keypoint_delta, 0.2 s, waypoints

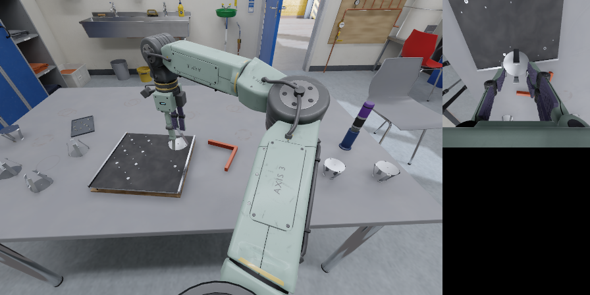R -152 389 519, 0 100 0, 23 0 97, 42. Base. Camera 556, 0 67 74, 100 0 0

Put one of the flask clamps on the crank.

R457500492494500509508499492
